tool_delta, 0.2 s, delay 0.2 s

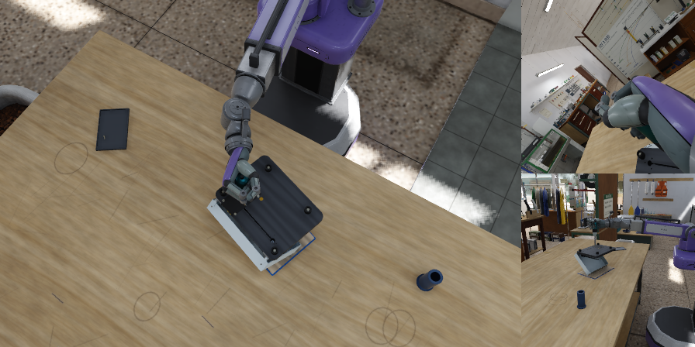R -17 946 342, 69 3 -72, -72 -5 -69, 0, tips 36 65 102, 18 32 74, 6 29 74, -9 26 68, -19 27 69. Base. Camera 1300, -2 92 39, 100 2 0

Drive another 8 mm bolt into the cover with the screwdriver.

R497500500500499500500t499501499i500499499m500500500r500500496l502500483 B500500500
